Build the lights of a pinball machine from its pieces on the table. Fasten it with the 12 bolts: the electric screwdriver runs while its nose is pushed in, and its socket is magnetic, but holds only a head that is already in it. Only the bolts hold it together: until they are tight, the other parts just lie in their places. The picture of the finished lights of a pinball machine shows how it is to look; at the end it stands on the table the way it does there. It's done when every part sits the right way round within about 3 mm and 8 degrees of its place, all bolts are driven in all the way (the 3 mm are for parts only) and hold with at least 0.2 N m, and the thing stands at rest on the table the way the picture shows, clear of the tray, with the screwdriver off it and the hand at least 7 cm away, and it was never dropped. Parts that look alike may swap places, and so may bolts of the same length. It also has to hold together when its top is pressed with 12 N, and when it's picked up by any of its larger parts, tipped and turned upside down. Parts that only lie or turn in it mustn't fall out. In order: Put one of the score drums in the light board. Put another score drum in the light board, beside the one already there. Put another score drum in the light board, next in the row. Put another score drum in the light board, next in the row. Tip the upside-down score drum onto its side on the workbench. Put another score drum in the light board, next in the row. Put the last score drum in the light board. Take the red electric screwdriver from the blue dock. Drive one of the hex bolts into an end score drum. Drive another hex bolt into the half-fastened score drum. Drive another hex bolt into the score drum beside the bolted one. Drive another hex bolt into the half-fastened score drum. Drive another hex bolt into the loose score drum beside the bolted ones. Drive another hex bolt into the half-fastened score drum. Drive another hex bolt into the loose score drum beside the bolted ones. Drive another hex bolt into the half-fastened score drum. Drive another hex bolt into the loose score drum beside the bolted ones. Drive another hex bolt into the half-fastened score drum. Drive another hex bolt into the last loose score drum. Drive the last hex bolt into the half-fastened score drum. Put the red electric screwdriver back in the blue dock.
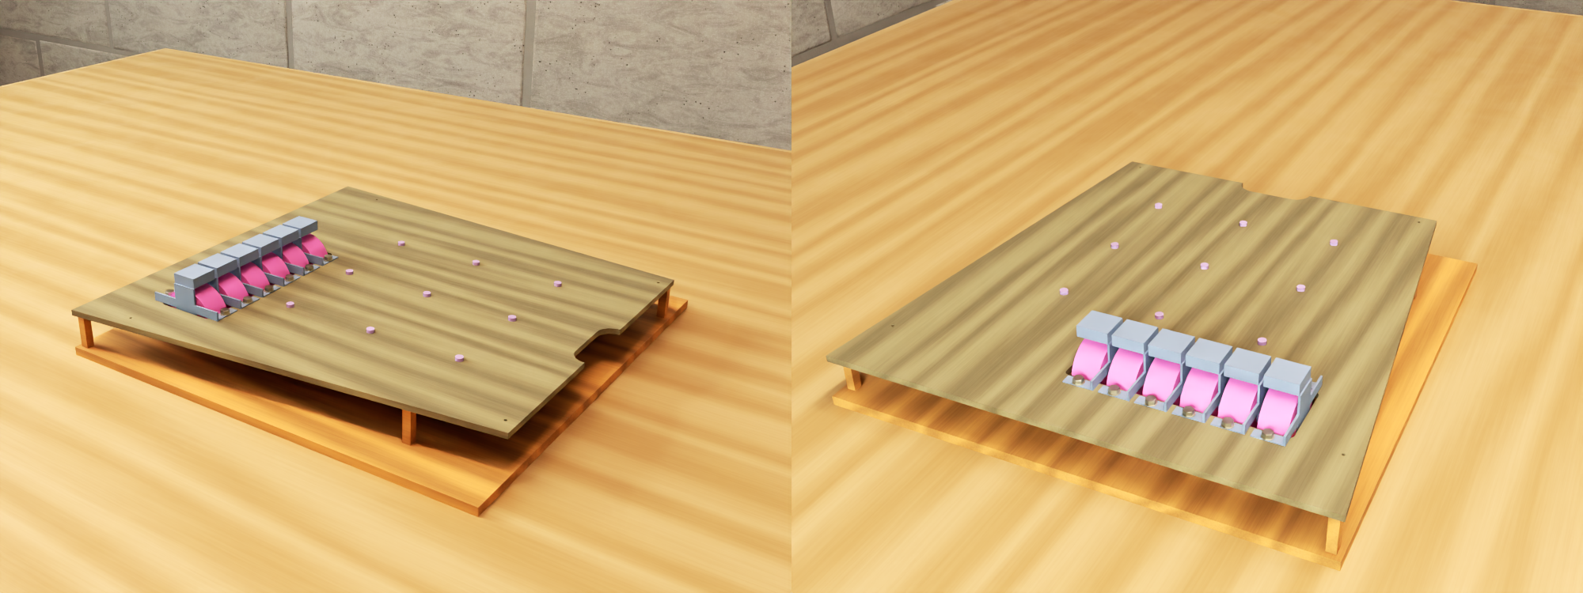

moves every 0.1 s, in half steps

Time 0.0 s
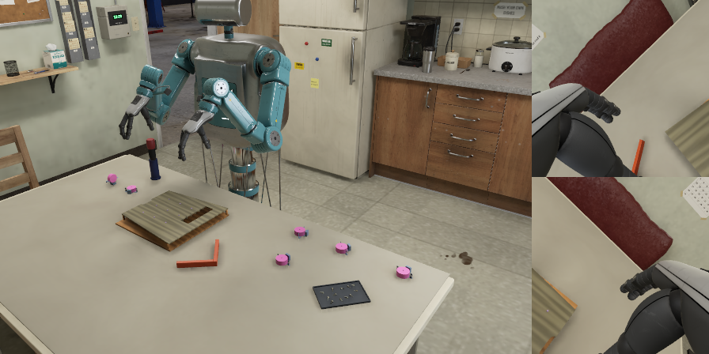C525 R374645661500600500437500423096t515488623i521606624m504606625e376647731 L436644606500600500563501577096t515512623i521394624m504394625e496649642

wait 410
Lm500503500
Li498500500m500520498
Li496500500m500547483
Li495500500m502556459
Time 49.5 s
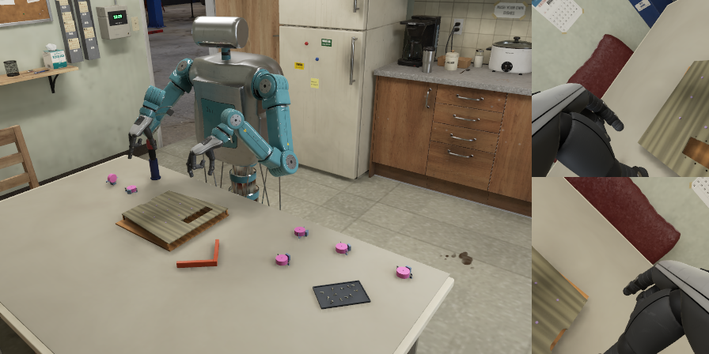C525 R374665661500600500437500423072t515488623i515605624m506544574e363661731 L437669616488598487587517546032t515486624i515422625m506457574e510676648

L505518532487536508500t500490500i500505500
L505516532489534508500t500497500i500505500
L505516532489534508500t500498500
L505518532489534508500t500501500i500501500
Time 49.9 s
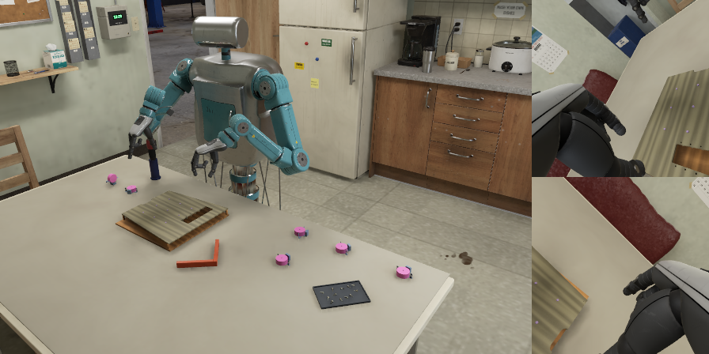C525 R374665661500600500437500423072t515488623i515605624m506544574e363661731 L438672623478596483595525520023t515480624i515428625m506457574e522677654

L506518534489534508500t500496499i500504499m500500499
L505516532487534508500t501491499i501508499m500500497e541496524
L503516532487536508500t501487498i502513498
L503518532489536506500i501510498m500500497
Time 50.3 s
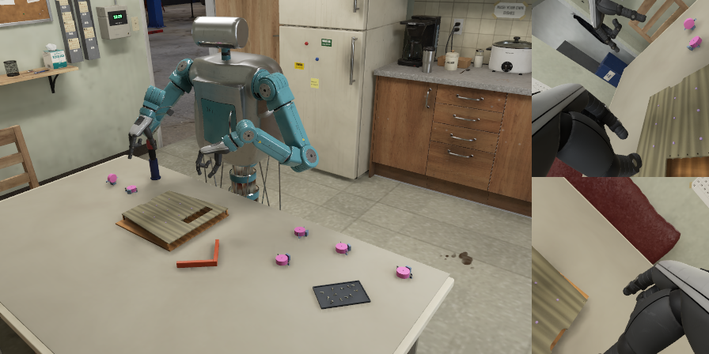C525 R374665661500600500437500423072t515488623i515605624m506544574e363661731 L438676630468593481595531492009t516471623i517437624m506457571e531676658

L505518530489534508500t499505501i499494501m500500502
L507518529489534508500
L507518529489534508500e528488509
L505516530487534508500
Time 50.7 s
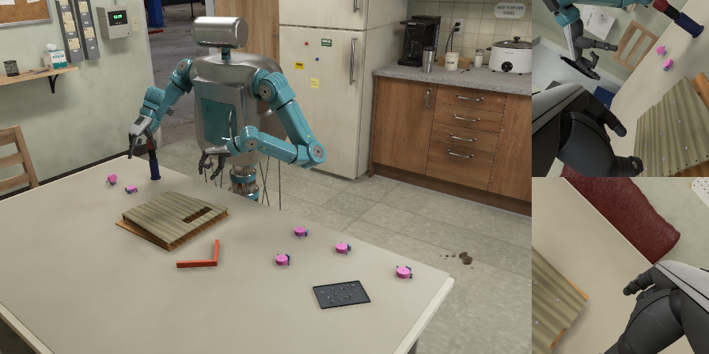C525 R374665661500600500437500423072t515488623i515605624m506544574e363661731 L439679636458589483587535466019t515477624i515429625m506457573e538673661

L505516530487536508500m500500501
L507518529489536506500
L507518529489534506500
L505516532487534508500
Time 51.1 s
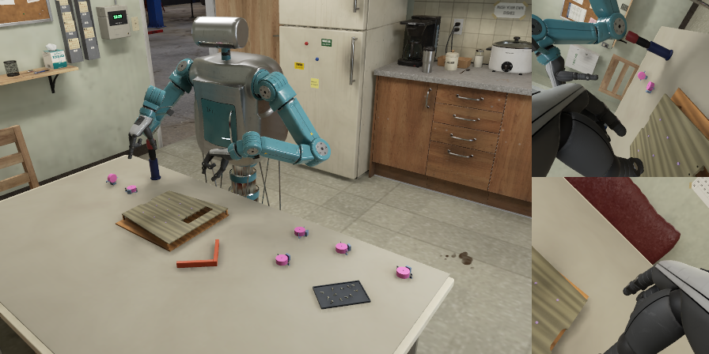C525 R374665661500600500437500423072t515488623i515605624m506544574e363661731 L440683643449585486574535442020t515478624i515429625m506457574e542670660

L503516532487536508500e502498500
L503516530489536508500
L503516530489534508500
L505518528487534506500
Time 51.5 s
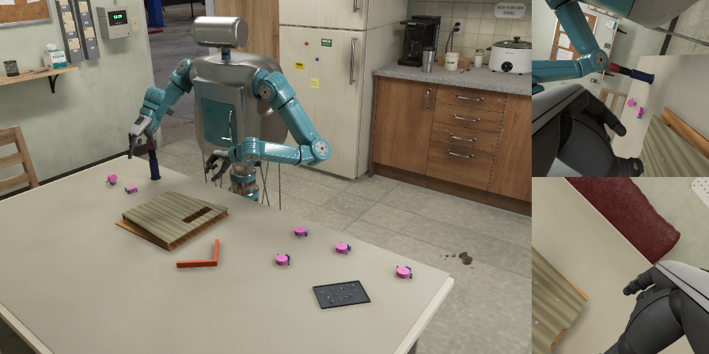C525 R374665661500600500437500423072t515488623i515605624m506544574e363661731 L441686650441581493554533422020t515478624i515429625m506457574e543669660

L505518530487536506500
L505518530489536506500
L505516530489534508500
L505516530487534508500
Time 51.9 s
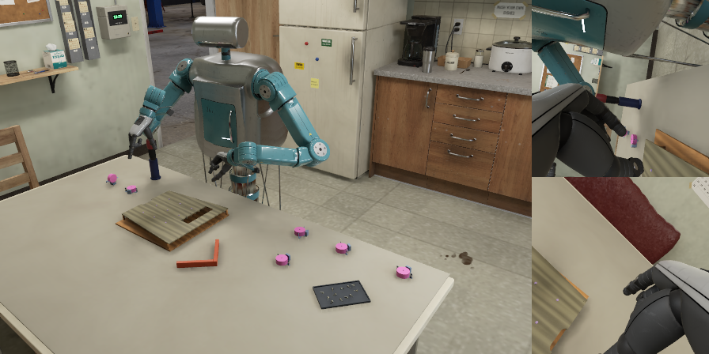C525 R374665661500600500437500423072t515488623i515605624m506544574e363661731 L442690657436577502530527409020t515478624i515429625m506457574e542669657

L505518530487534508500
L503516530489534506500
L503516528489534506500
L505518528487536508500
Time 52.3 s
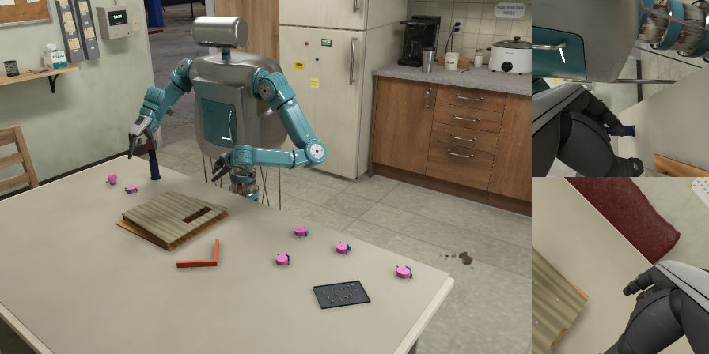C525 R374665661500600500437500423072t515488623i515605624m506544574e363661731 L443693663433573512504519402020t515478624i515429625m506457574e539670655

L507518529487536508500
L505518528489534506500
L503516528489534506500
L503516528487534508500
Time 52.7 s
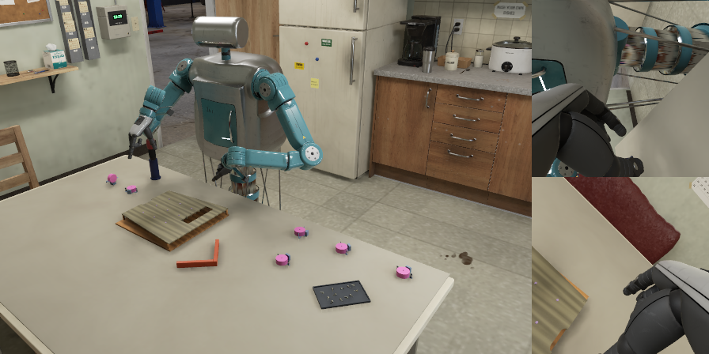C525 R374665661500600500437500423072t515488623i515605624m506544574e363661731 L444697670433571523478510403020t515478624i515429625m506457574e535671653

L503516528487534508500
L502516526489532506500
L502512522490526504500
L502504512494514503500
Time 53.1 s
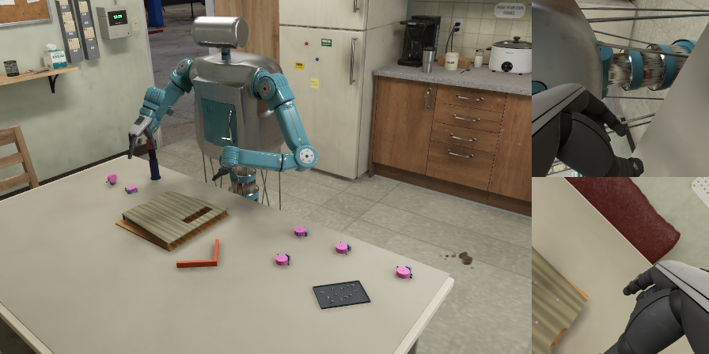C525 R374665661500600500437500423072t515488623i515605624m506544574e363661731 L444700675436570531458501409020t515478624i515429625m506457574e530672651

hold
L500500500
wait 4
B500501500
B500507500
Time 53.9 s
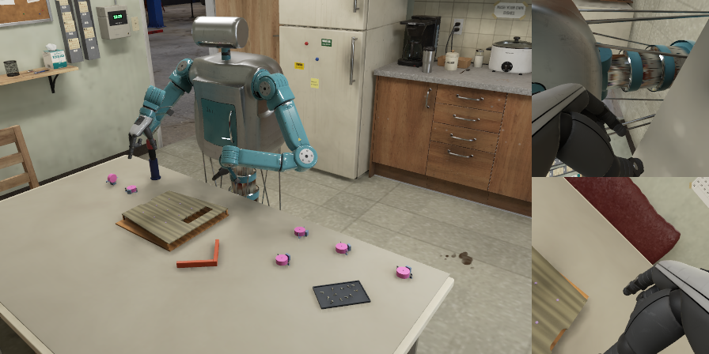C525 R374665661500600500437500423072t515488623i515605624m506544574e363661731 L444700675436570531457501410020t515478624i515429625m506457574e530672651

B500515500
B500523500
B500531500
B500538500
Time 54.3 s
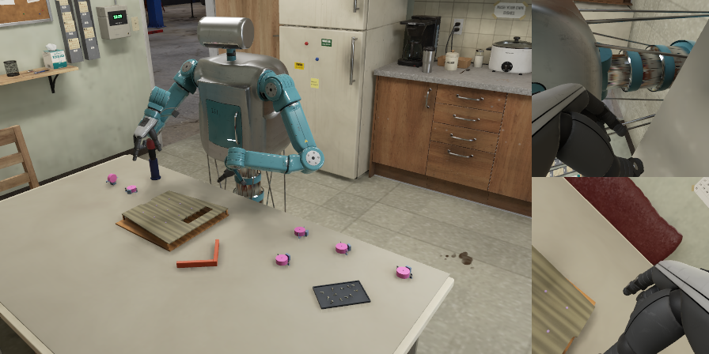C525 R381665655500600500437500423072t515488623i515605624m506544574e370661725 L452700669436570531457500410020t515478624i515429625m506457574e537672645

B500544499
B500550499
B500556500
B500560500
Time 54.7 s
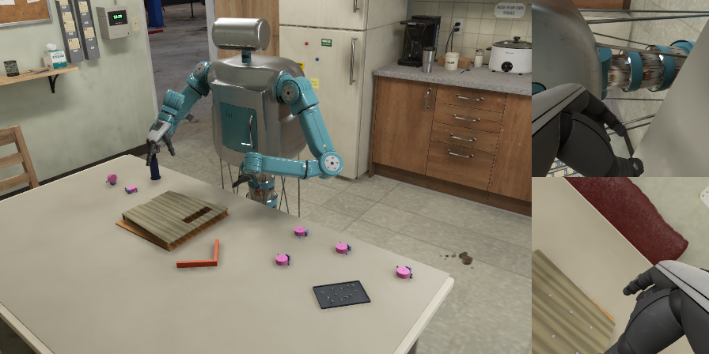C525 R398665641500600500437500423072t515488623i515605624m506544574e387661711 L468700656436570531457500410020t515478624i515429625m506457574e554672631

B500564499
B501566499
B501568500
B500569500
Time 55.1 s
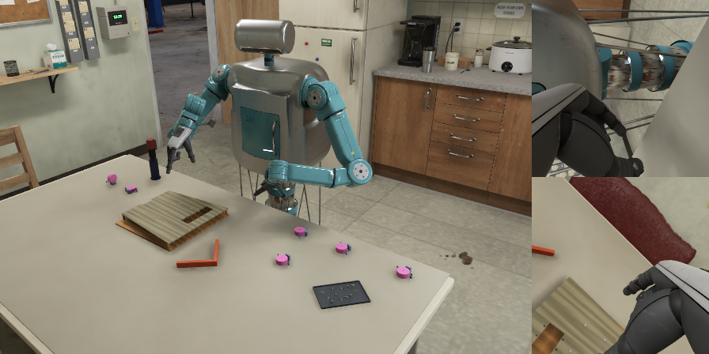C525 R421665622500600500437500423072t515488623i515605624m506544574e410661693 L491700637436570531457501410020t515478624i515429625m506457574e577672612

B500569499
B500568499
B500566500
B500563500
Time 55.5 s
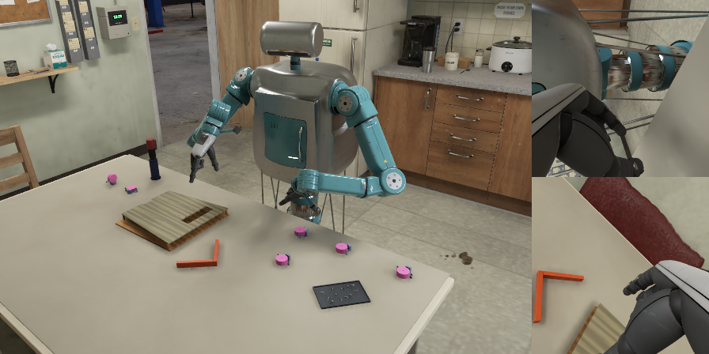C525 R444665603500600500436500423072t515488623i515605624m506544574e433661673 L514700617436570531457501410020t515478624i515429625m506457574e600672592

B500559499
B500554499
B500549500
B500543500
